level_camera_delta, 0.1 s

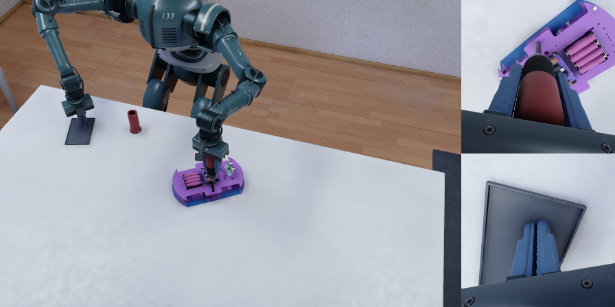R -594 1363 1398, 0 100 0, 87 0 49, 2. L -60 1206 1031, 2 100 -1, -83 2 55, 35. Base. Camera 1378, 0 74 67, 100 0 0

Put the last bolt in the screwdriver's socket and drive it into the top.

R500501500500500500498 L499506500501500501465 B500500500
